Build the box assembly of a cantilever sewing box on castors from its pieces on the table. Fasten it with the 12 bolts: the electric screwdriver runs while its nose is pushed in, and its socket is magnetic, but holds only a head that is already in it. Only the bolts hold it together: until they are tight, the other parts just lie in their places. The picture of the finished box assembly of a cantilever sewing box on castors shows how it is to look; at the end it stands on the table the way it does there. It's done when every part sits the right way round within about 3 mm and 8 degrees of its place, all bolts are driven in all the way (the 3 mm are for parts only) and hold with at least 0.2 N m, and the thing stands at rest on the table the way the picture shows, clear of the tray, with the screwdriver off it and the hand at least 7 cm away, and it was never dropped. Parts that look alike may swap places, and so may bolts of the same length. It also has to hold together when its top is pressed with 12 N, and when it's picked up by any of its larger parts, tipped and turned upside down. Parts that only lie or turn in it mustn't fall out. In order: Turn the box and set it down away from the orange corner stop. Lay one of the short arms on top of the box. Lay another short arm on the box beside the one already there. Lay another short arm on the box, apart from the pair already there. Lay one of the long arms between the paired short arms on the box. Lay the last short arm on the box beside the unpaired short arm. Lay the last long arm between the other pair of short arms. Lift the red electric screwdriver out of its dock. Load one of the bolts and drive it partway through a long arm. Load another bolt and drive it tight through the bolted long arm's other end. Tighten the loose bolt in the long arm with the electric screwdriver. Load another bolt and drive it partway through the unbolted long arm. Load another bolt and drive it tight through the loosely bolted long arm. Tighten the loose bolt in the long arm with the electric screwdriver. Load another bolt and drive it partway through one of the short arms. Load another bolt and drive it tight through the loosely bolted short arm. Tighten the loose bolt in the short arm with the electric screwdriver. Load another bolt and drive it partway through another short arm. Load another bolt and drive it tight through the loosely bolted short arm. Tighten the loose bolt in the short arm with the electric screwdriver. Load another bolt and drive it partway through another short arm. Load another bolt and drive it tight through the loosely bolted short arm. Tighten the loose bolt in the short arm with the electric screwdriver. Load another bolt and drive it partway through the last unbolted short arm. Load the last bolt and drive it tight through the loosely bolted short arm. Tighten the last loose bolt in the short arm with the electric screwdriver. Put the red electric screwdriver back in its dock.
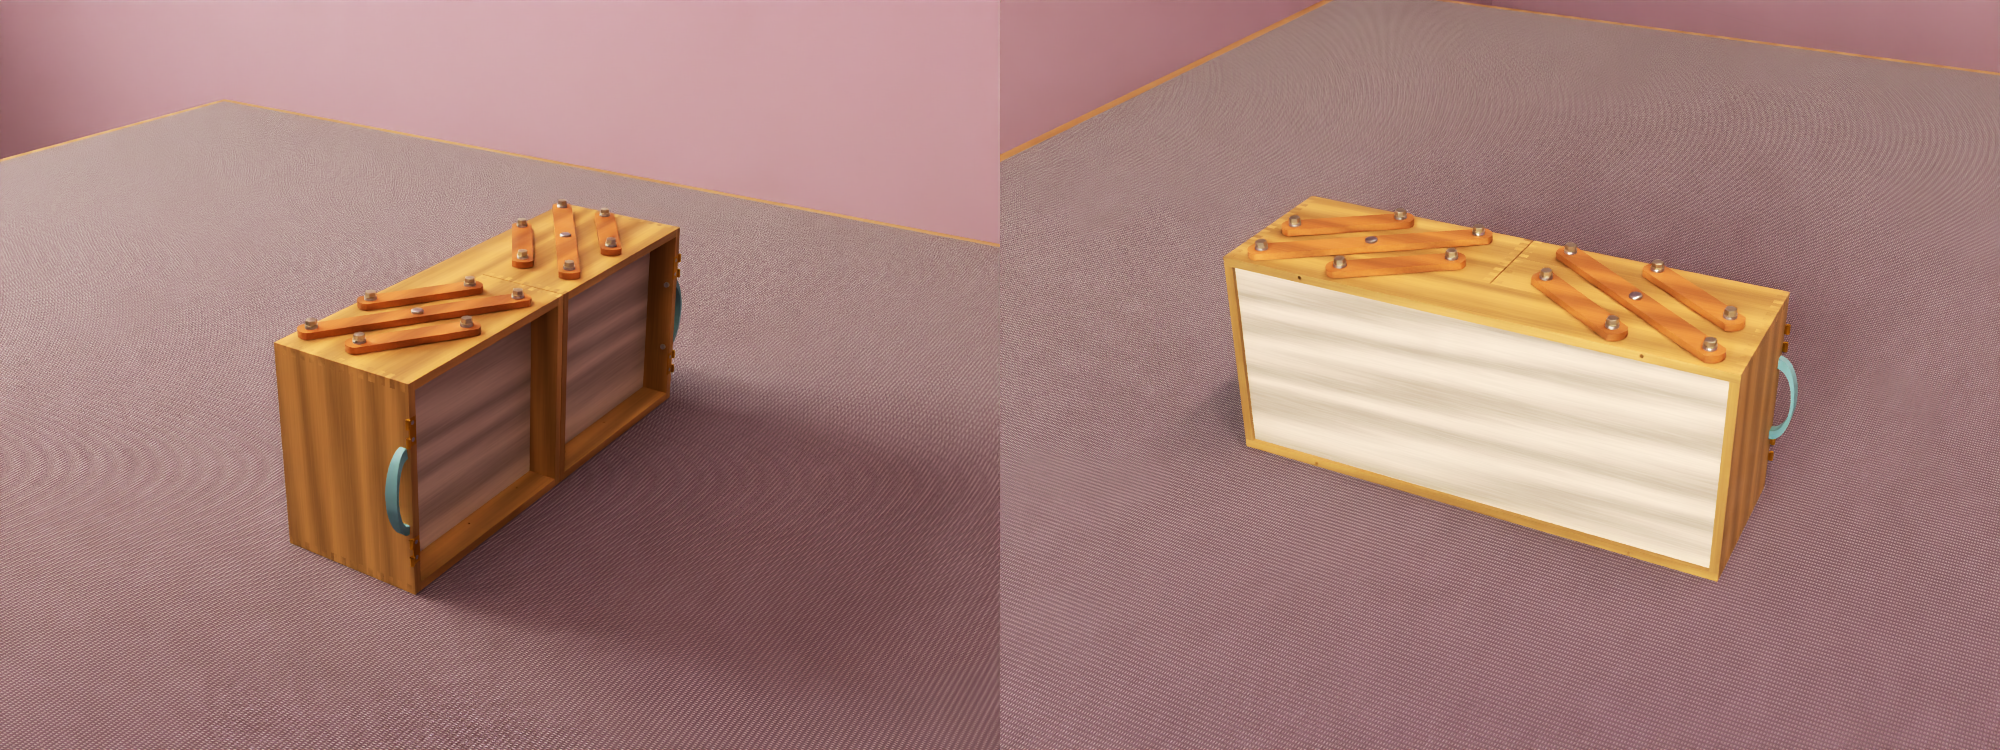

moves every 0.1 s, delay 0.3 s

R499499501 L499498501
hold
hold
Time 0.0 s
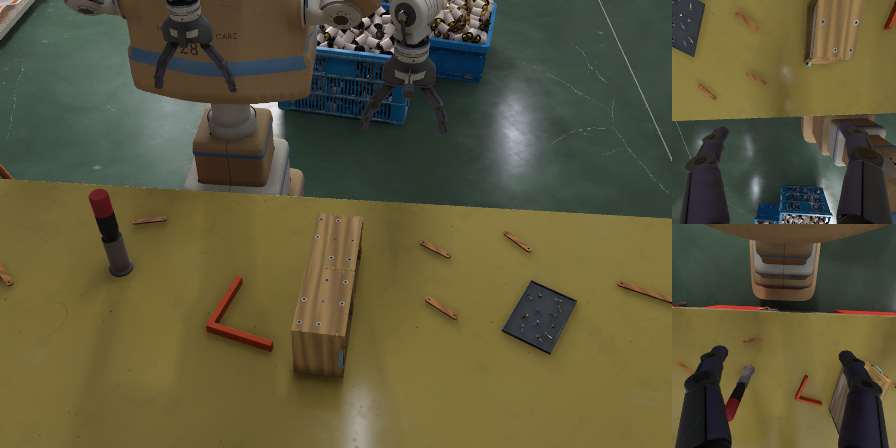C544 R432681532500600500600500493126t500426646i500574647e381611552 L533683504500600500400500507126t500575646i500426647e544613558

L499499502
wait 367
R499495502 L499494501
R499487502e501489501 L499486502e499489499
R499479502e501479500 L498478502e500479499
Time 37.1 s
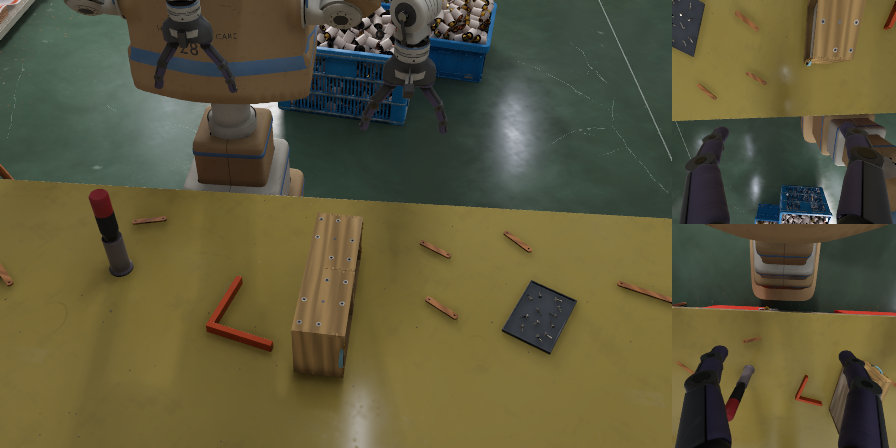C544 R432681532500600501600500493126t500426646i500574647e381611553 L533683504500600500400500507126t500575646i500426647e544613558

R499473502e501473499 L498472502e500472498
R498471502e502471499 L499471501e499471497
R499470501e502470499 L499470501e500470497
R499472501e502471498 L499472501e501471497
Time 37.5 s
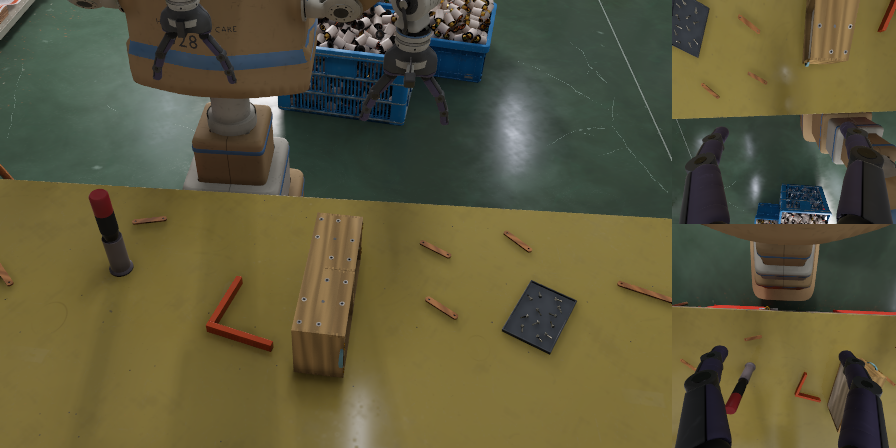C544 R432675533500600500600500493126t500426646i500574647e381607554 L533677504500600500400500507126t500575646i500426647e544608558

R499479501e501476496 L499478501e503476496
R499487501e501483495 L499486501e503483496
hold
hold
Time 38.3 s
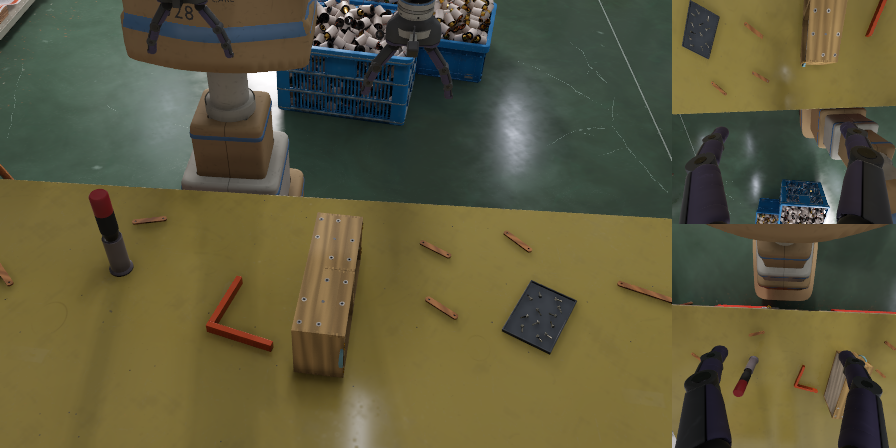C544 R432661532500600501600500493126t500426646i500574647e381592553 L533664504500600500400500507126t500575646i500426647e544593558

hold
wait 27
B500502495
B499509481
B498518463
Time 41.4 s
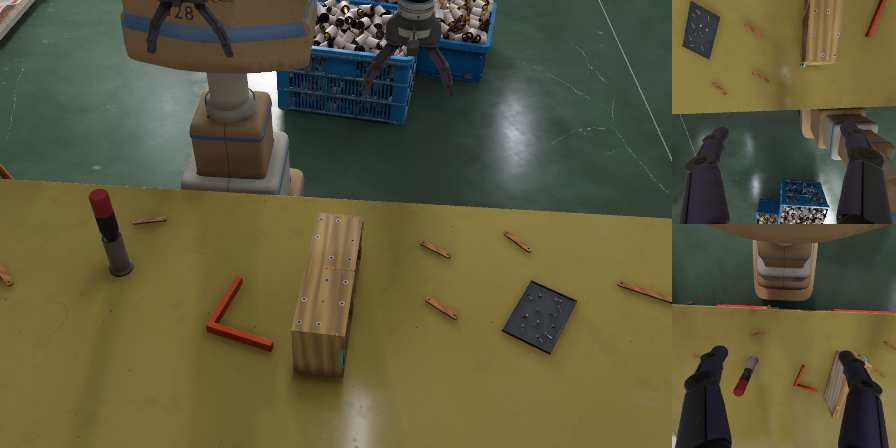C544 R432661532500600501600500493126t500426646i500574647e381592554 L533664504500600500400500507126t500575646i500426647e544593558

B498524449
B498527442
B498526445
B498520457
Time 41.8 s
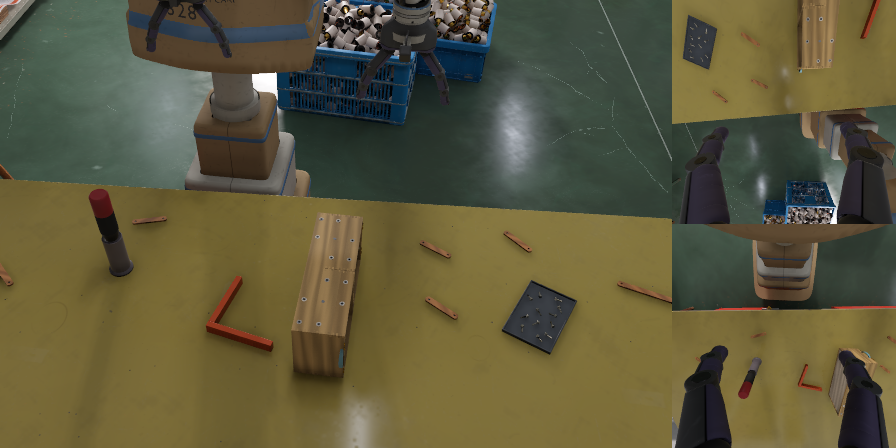C544 R431661533500600501599500486126t500426646i500574647e383592557 L530664498500600500401500514126t500575646i500426647e545593552

B499512475
B499507485
B497510479
B494517462
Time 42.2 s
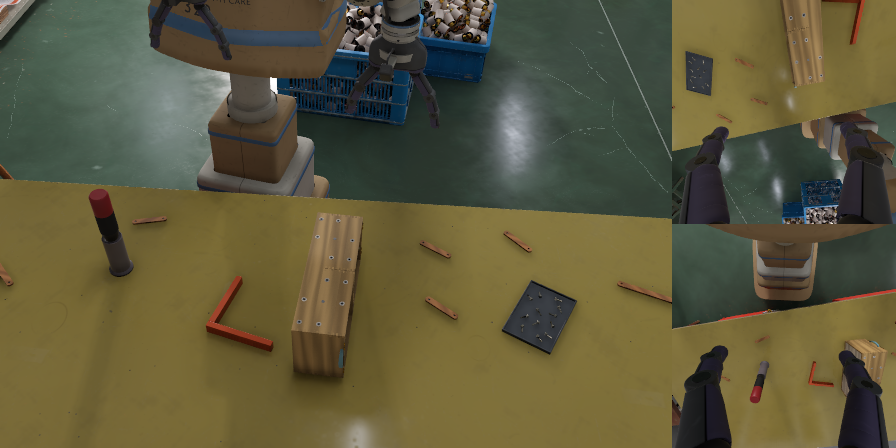C544 R432661534500600501596500472126t500426646i500574647e386592565 L525664485500600500404500528126t500575646i500426647e546593536

B493523449
B492525443
B493524447
B494519458
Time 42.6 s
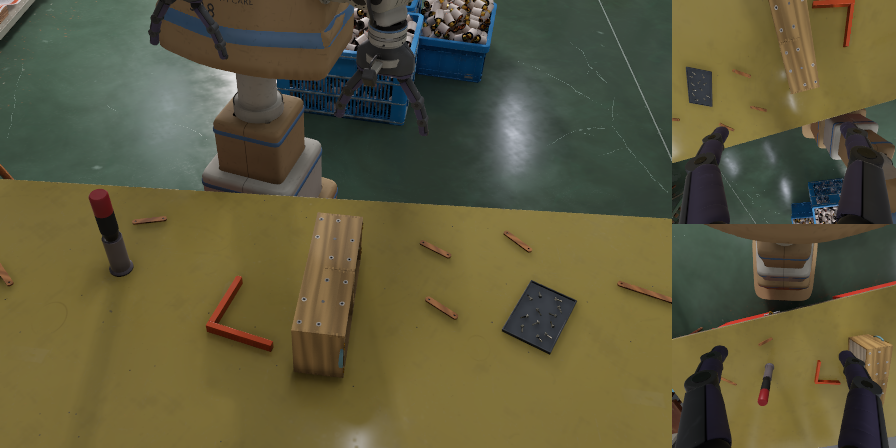C544 R431661536500600501593500464126t500426646i500574647e388592569 L520664479500600500407500535126t500575646i500426647e546593529

B497510477
L498498502
hold
hold
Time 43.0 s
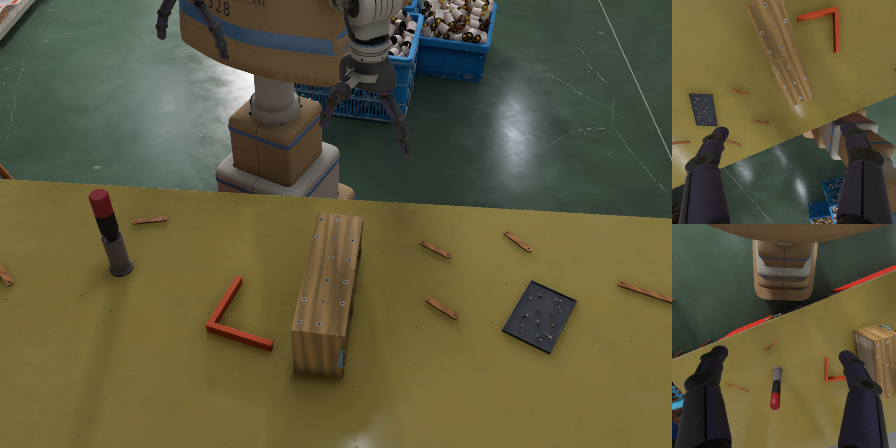C544 R432661538500600501588500452126t500426646i500574647e394592578 L512664470500600500412500548126t500575646i500426647e544593516

hold
hold
hold
hold
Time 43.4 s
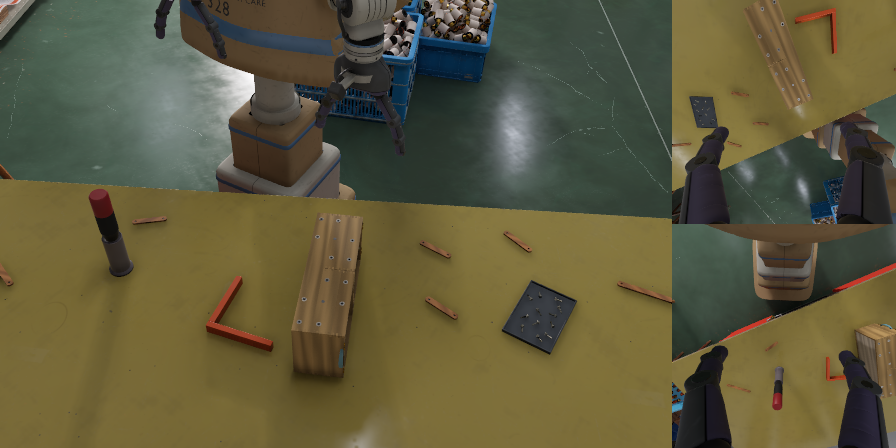C544 R431661539500600501588500452126t500426646i500574647e394592579 L511664470500600500412500548126t500575646i500426647e543593514

hold
hold
hold
hold
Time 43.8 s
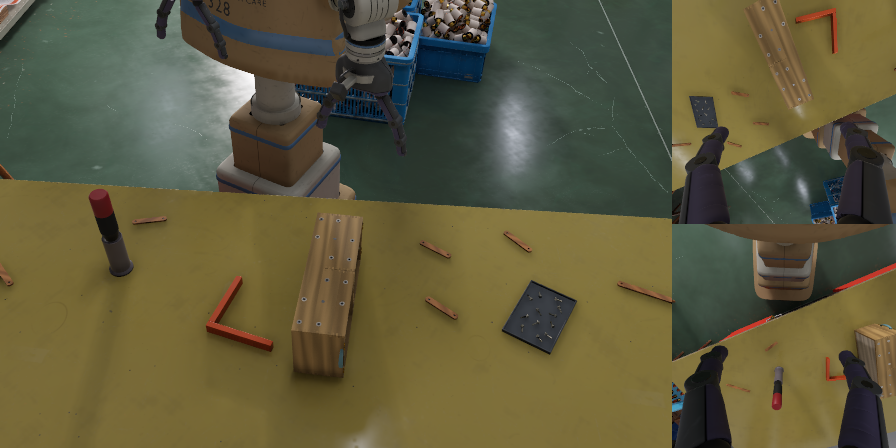C544 R431661539500600501588500452126t500426646i500574647e395592579 L511664470500600500412500548126t500575646i500426647e543593514

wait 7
L499499502
L498503500500499500500
L497509497500497500500t500499500i500501500
L494518493500495500500t500495502i500508503
L491526489500494500500t500489504i500517505
L488534486499492500500t500481505i500529506
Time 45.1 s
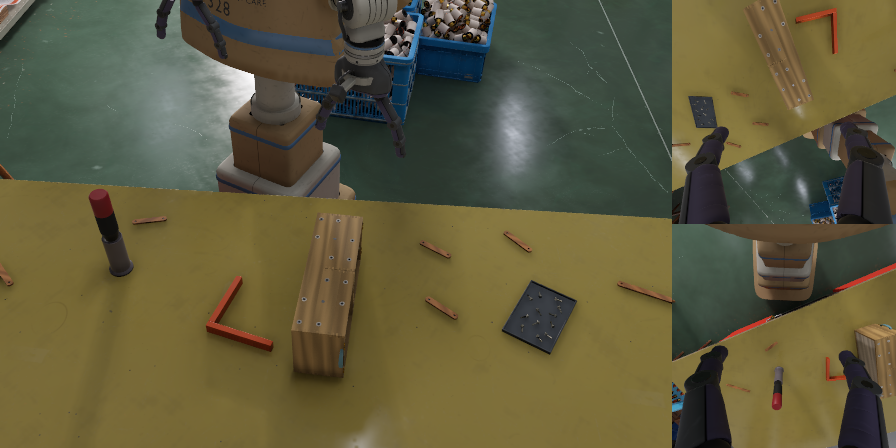C544 R431661539500600501588500452126t500426646i500574647e395592579 L511665470500600500412500547126t500575646i500426647e543593514

L486539484499491500500t500482504i500528504
L486543483499490500500t500482502i500528501
L487543483499490501500t500490500i500516499
L487543483499490501500t500518494i500472494e486531479
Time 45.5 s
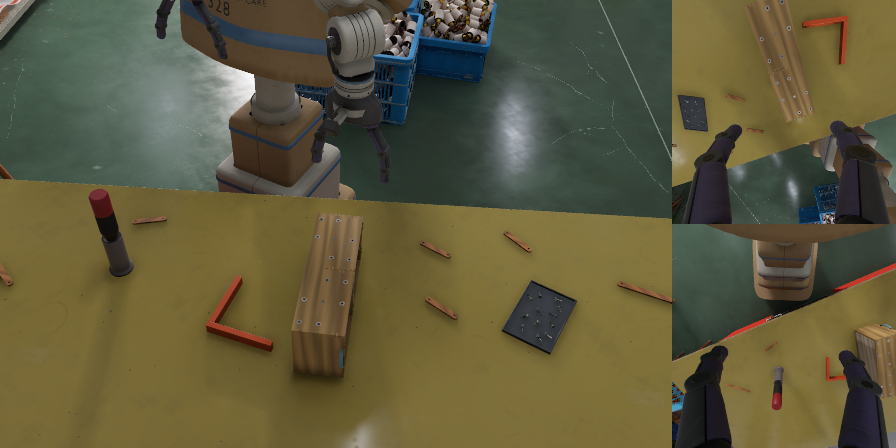C544 R431661539500600501588500452126t500426646i500574647e395592579 L507678464501600500408500538097t500560650i500446652e541599508

L487542484499490500500e484535479
L487541485499491500500
L488538487499492501500t500508498
L491532491498494501500e487528490
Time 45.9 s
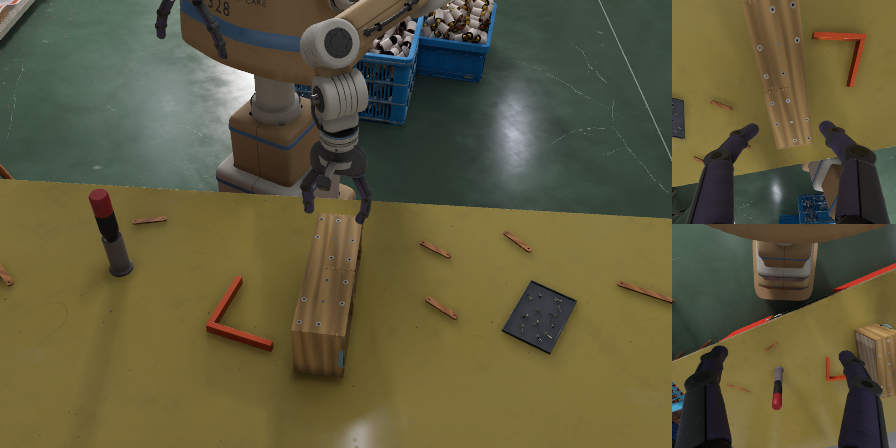C544 R431661539500600501588500452126t500426646i500574647e394592579 L502696456501600501403500524089t500558649i500452652e535610499

L494527494499495500500
L497518498
L499509501t500499500
L500503502
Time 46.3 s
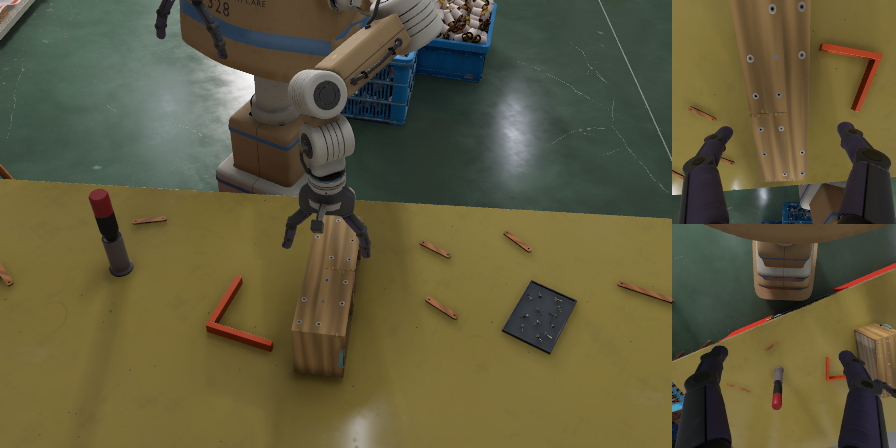C544 R431661539500600501588500452126t500426646i500574647e395592579 L498712451501600501401501514124t500572646i500431647e528622493

hold
hold
L500498502
hold
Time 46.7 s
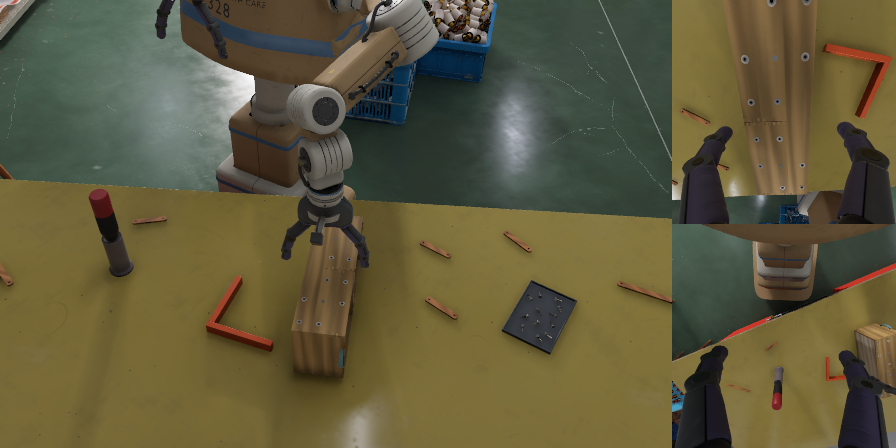C544 R431661539500600501588500452126t500426646i500574647e395592580 L497717450501600501401501512123t500571646i500430647e527626492

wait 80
L500499502
L501500501
L502503500t500498501i500502501
L504507500499500500500t500499500i500501500
L505512500t500497500i500502500e503514496
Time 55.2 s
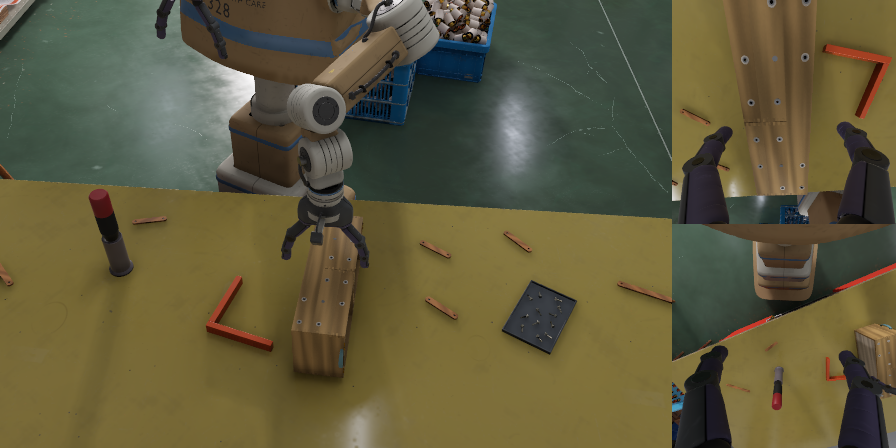C544 R431661539500600501588500452126t500426646i500574647e395592579 L497717450501600500401501513123t500571646i500430647e527626492

L504516501t500491502i500513503
L502517501t500481504i500529504
L500515502500501500500t500471503i500545501
L499509501t500468500i500547495
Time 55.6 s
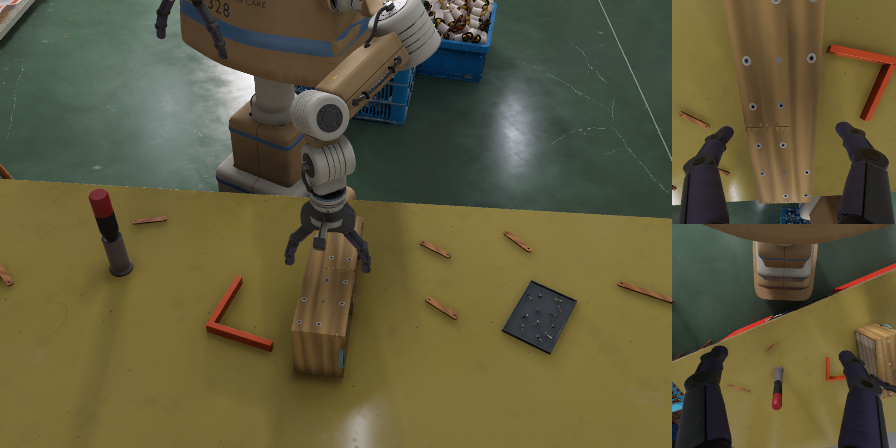C544 R431661539500600501588500452126t500426646i500574647e395592579 L499720449501600500401501513120t500569646i500432647e528629491

L499504502t500475497i500538492
Lt500485498i500528496
Lt500492499i500519498
L499501501t500499500i500511500
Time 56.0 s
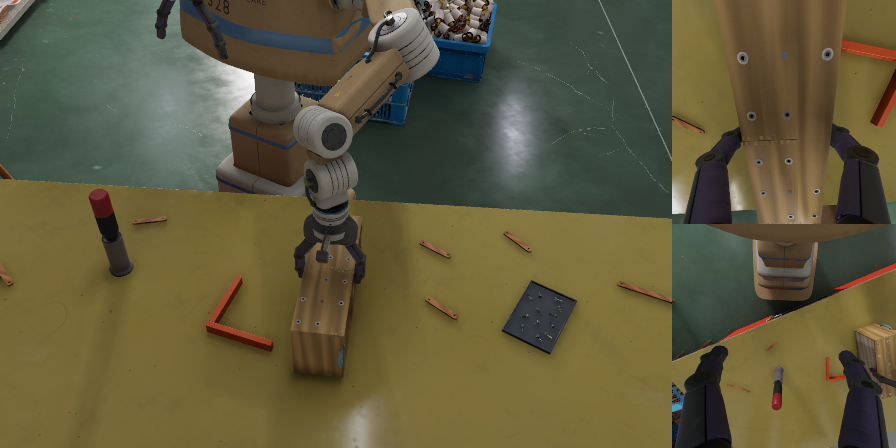C544 R431661539500600501588500452126t500426646i500574647e394591579 L500726449501600500401501513081t500550650i500452650e528633490

Lt500503500i500504500
Lt500506500i500500499
Lt500495499i500505498
Lt500495498i500504498
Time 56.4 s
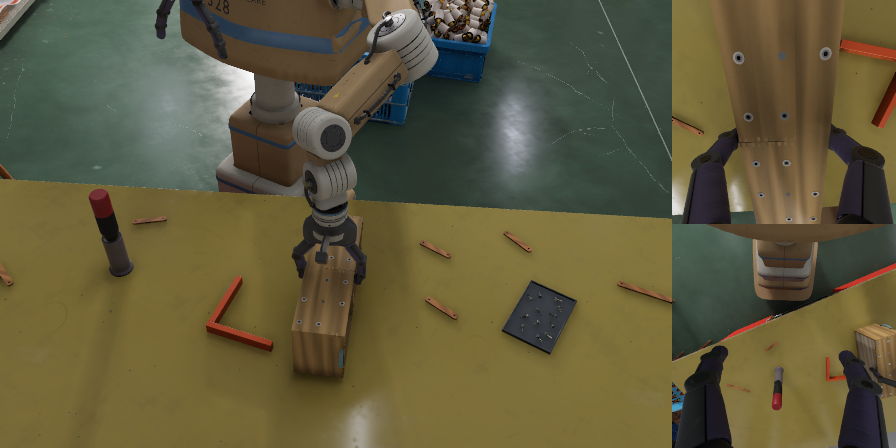C544 R431661539500600501588500452126t500426646i500574647e394591579 L500727449501600500401501513083t500550648i500450649e527634490

L499498502t500497500i500502500
Lt500503501i500500502
Lt500505501i500499502
hold
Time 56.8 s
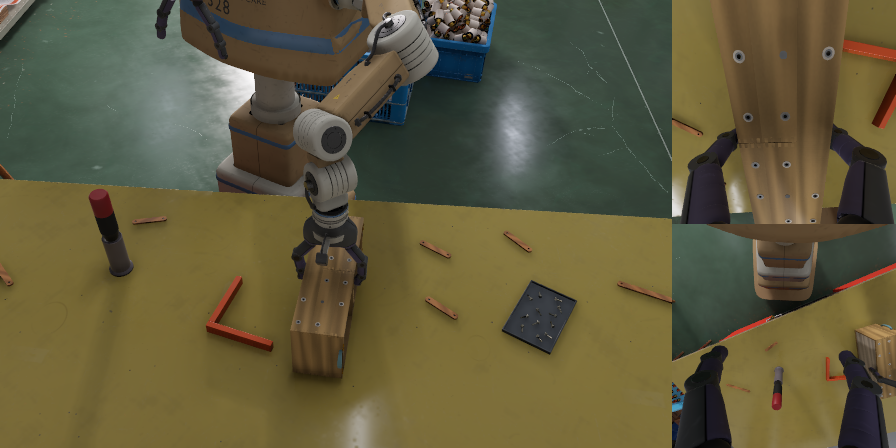C544 R431661538500600501588500452126t500426646i500574647e394591579 L499728449501600500401501513083t500550647i500450647e528634490

hold
Lt500499500i500497499
Lt500495498i500502497
Lt500489499i500505499
Lt500477497i500525498
Lt500468494i500542493
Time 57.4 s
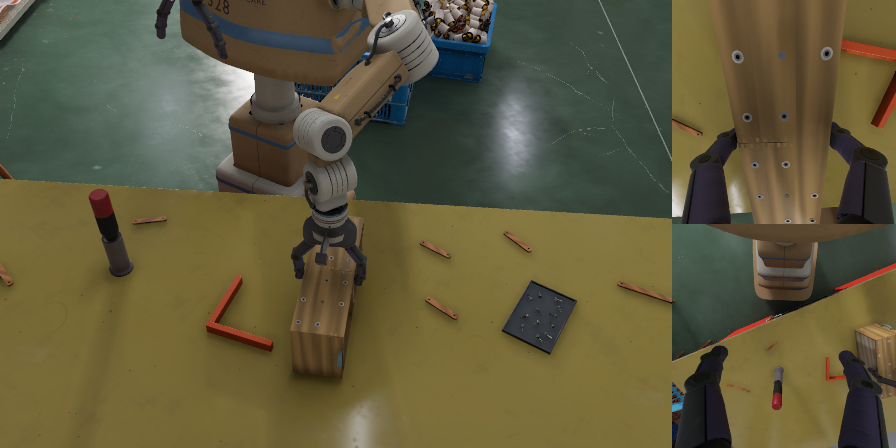C544 R431661539500600501588500452126t500426646i500574647e394591579 L499727449500600500401501513090t500555648i500448649e528634490

Lt500472496i500540494
Lt500472495i500541492
Lt500468494i500548490
Li500549489
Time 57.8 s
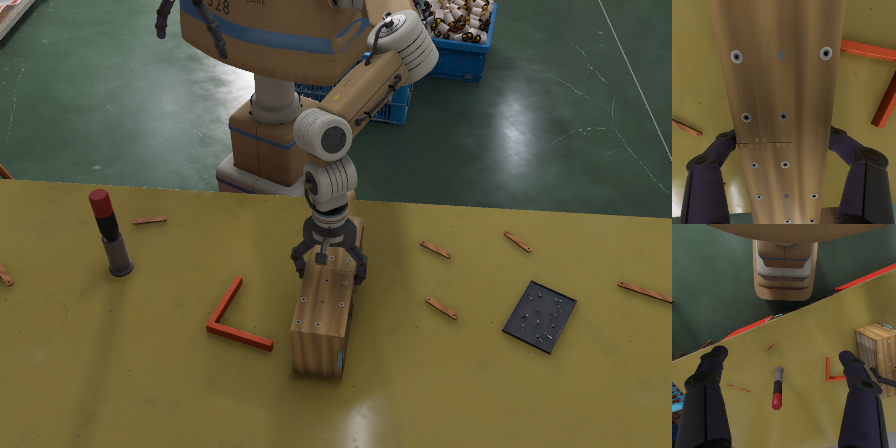C544 R431661539500600501588500452126t500426646i500574647e394591579 L499727449500600500401500513080t500547646i500449647e528634490

Lt500467493
hold
Li500550488
hold
Li500549489
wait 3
Lt500468494
hold
hold
L500497502i500550488
L500495502
L500492502i500549489
L499489501
L499485502
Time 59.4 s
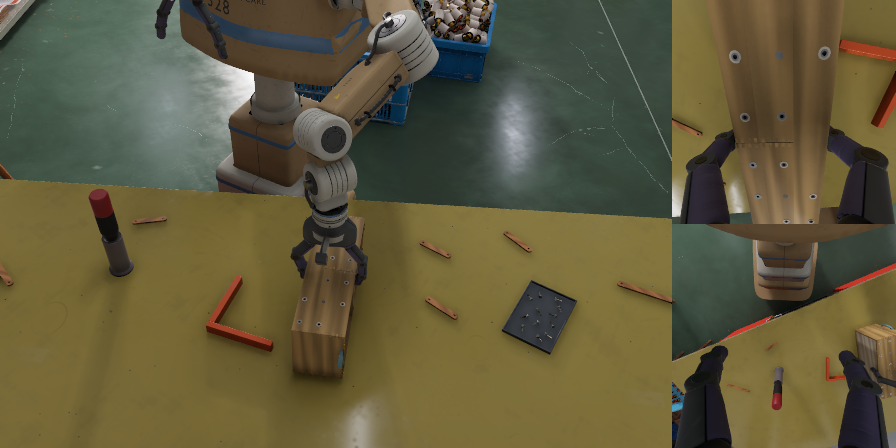C544 R431661539500600501588500452126t500426646i500574647e394591579 L499727449501600500401501513080t500546646i500449647e528634490

L500483502
L499484504500502500500
L498486508500504500500
L496489514500508500500
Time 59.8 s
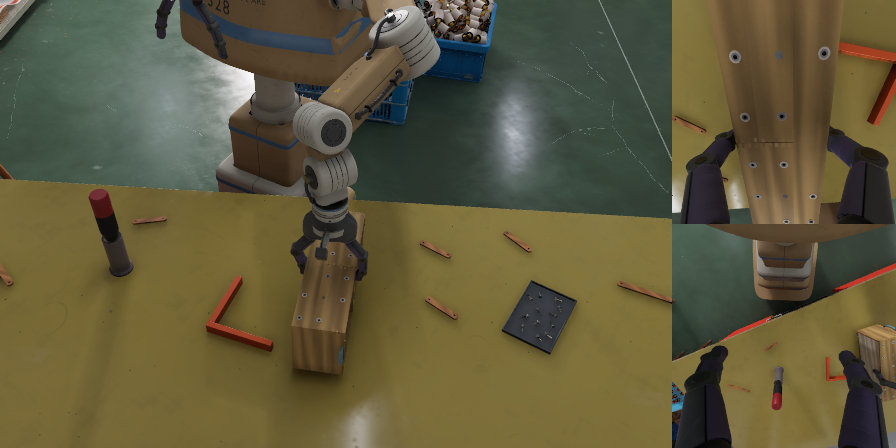C544 R431661539500600501588500452126t500426646i500574647e394591579 L499723449500600500401501513080t500546646i500449647e528632490

L494491519500512500500
L491494524500516500500
L489496528500520500500
L488498531500522500500
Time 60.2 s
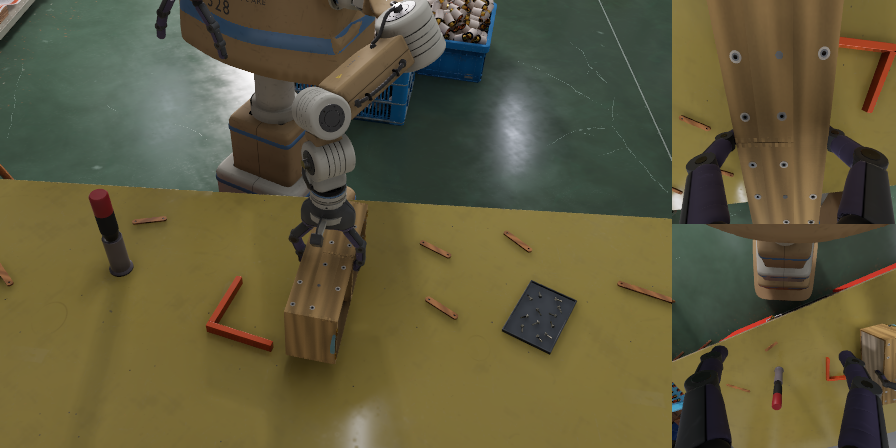C544 R431661539500600501588500452126t500426646i500574647e394591579 L498719452500600500402500522080t500546646i500449647e530629491

L488497533500523500500
L487497533501524500500
L487498533501523500500
L487499532501523500500
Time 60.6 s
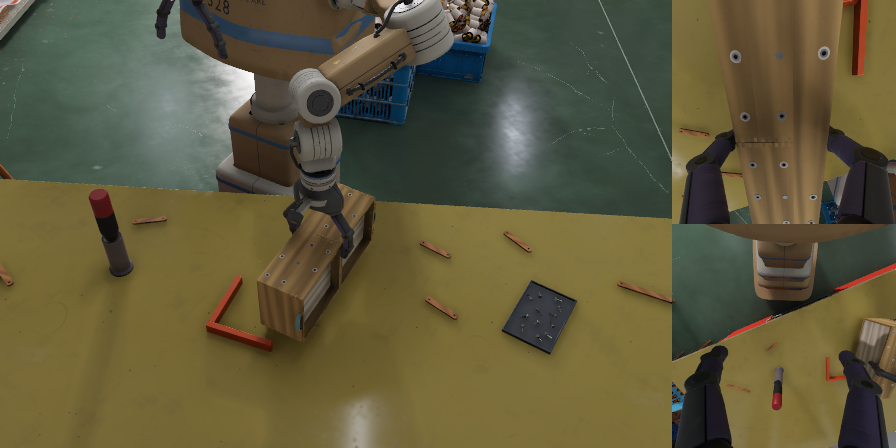C544 R431661539500600501588500452126t500426646i500574647e394591579 L493719463500600499413501549080t500546646i500449647e534626492

L486498533500524500500
L487497533500524501500
L488497534501523501500
L489498535501523500500
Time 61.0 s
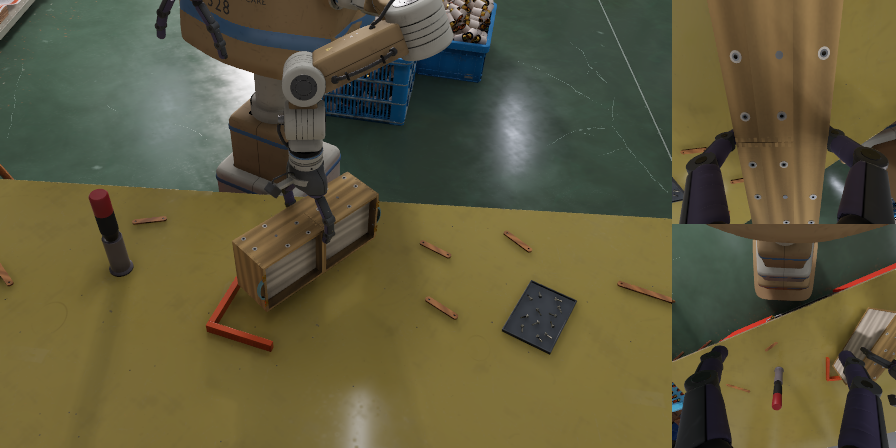C544 R431661539500600501588500452126t500426646i500574647e394591579 L488719476501600499435501576080t500546646i500449647e533625492

L488497534501523500500
L488497533501523500500
L488497532500523500500
L489499528500521500500
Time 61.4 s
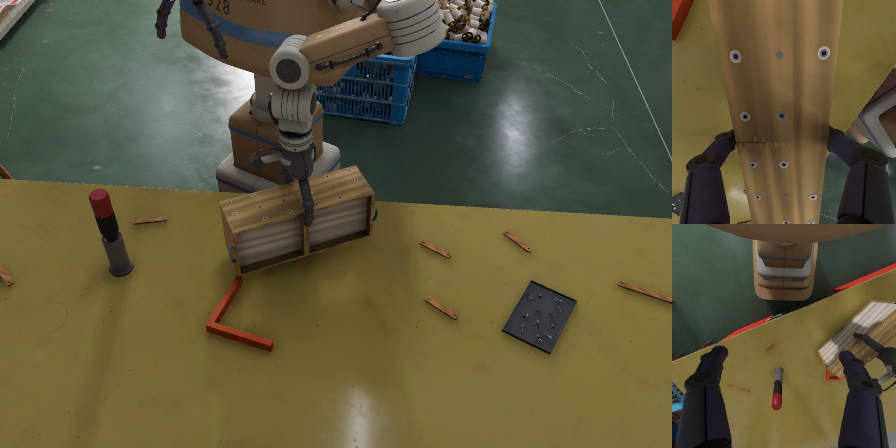C544 R431661539500600501588500452126t500426646i500574647e394591579 L483719490500600499464501593080t500546646i500449647e530623492

L491500524500518500500
L493502518501513500500
L495505514501509500500
L497507509501505500500
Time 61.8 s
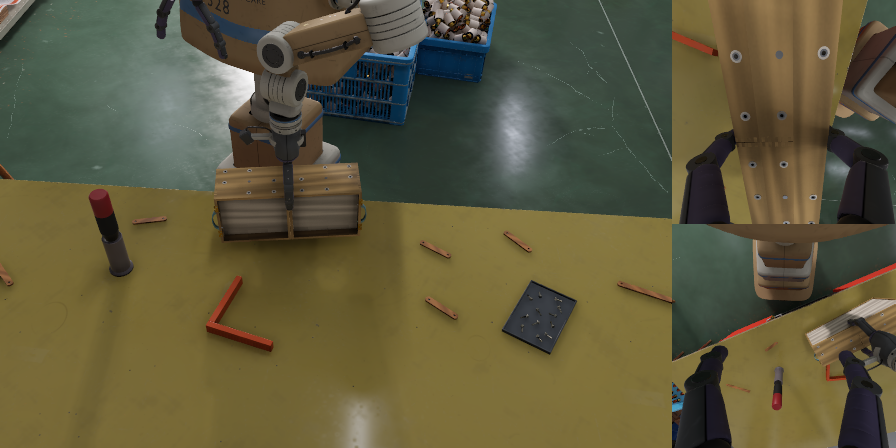C544 R431661539500600501588500452126t500426646i500574647e394591579 L478719502500600499495501600080t500546646i500449647e523622492

L499508504500502500500
L500508501
L500507501i500548489
L500504501
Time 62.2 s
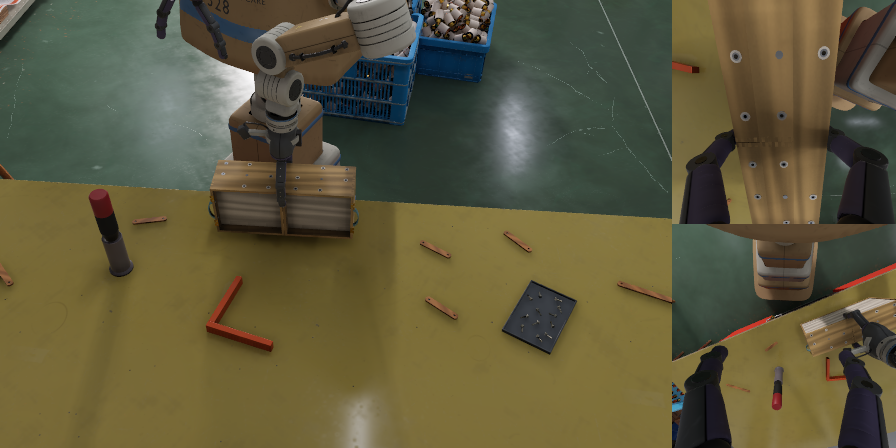C544 R431661539500600501588500452126t500426646i500574647e394591579 L476723507500600500507500600080t500546646i500449647e519624492

L500502502
L499500502i500549489
L499499502
hold
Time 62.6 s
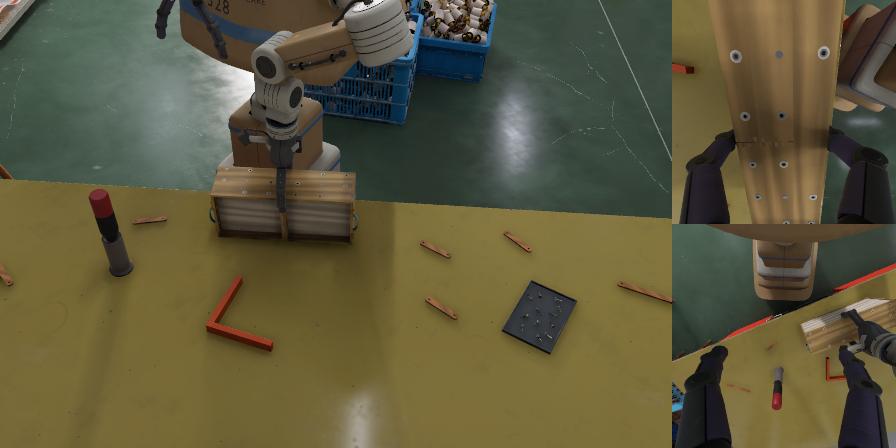C544 R431661539500600501588500452126t500426646i500574647e394591579 L476726506500600500507500600080t500546646i500449647e518627491

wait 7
L500499501t500477497i500535495
Lt500493500i500511500
Lt500501500i500499500
Lt500503500i500497500
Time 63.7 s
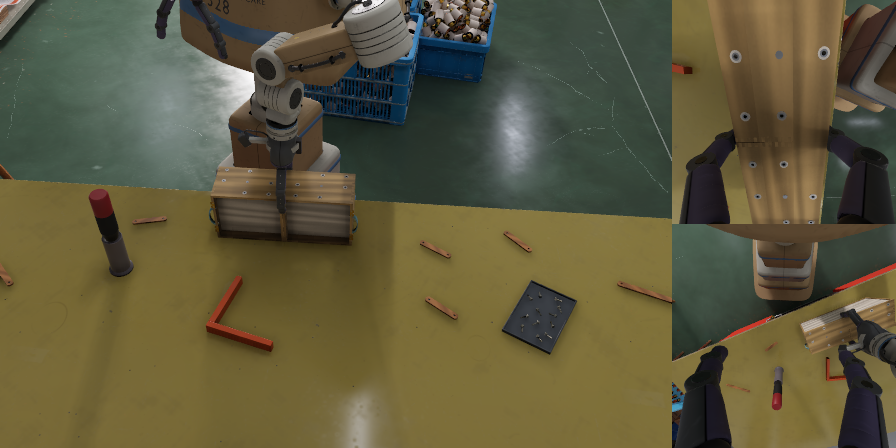C544 R431661539500600501588500452126t500426646i500574647e394591579 L476727507500600500507500600080t500546646i500449647e518628491

Lt500506500i500495500
Lt500523499i500481499
Lt500526499i500480499
Li500486499
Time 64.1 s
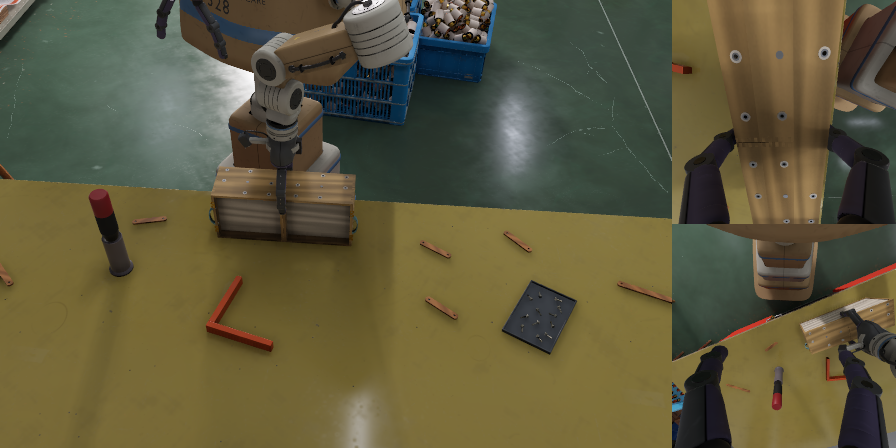C544 R431661539500600501588500452126t500426646i500574647e394591579 L476727507500600500507500600085t500548646i500447647e518628491

Lt500506500
hold
Li500501500
hold
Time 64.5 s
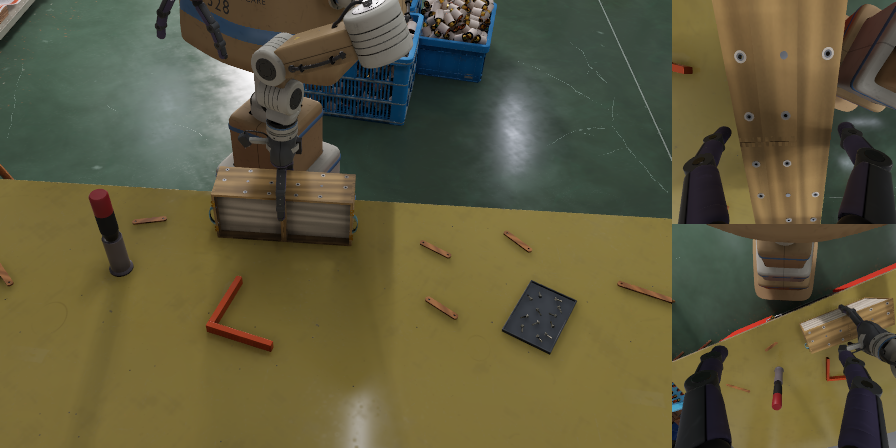C544 R431661539500600501588500452126t500426646i500574647e394591579 L476727506500600500507500600126t500574645i500428647e518628491

Lt500499500
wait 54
L500497501
L500494501
L500489501
L499483502
L500479501500497500500t500497501i500504501
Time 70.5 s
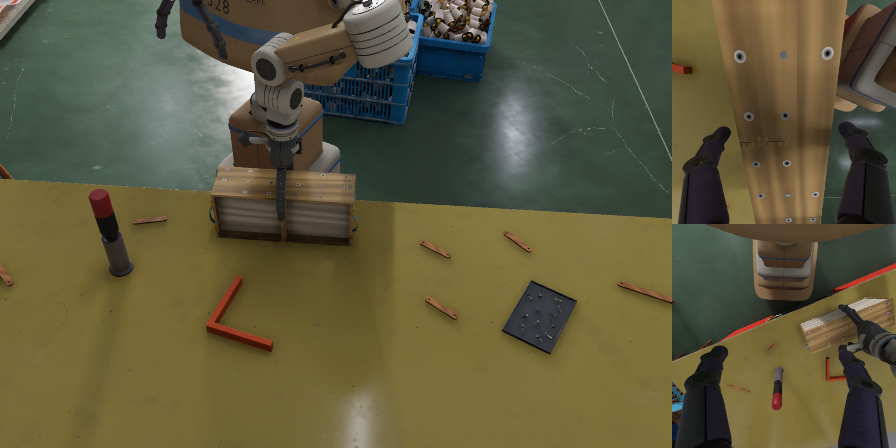C544 R431661539500600501588500452126t500426646i500574647e394591579 L476727506500600500507500600126t500572646i500428647e518628491

L502476499499493500500t500493502i500510503
L506476496499487499500t500485504i500523505e510483506
L510479494499479499500t500473504i500540503
L513480492499472499500t500475502i500538500
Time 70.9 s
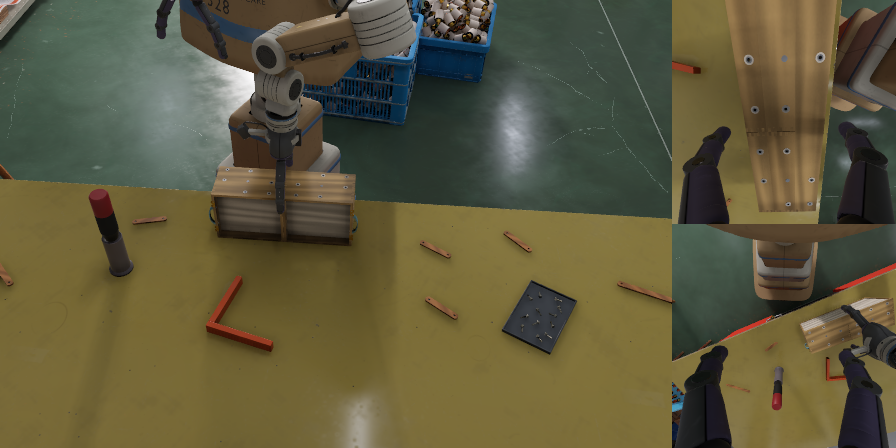C544 R431661539500600501588500452126t500426646i500574647e394591579 L476721506499600500505500600126t500572646i500429647e520624492

L515481491499467499500t500473499i500539494
L516483490498464498500t500483496i500523492
L517484489498462498500t500514496i500473497
L518486488498464499500t500518497i500469500e518494505
